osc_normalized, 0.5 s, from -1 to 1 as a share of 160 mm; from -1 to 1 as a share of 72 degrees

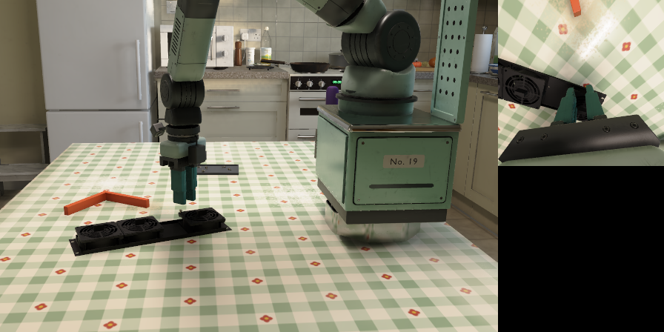R 394 -52 56, 0 1 -100, -62 -78 0, 22. Camera 362 1009 400, -10 -96 -25, -100 10 1

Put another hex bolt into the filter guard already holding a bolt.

[-0.174, -0.569, 0.115, -0.001, -0.004, 0.641, 0.54]
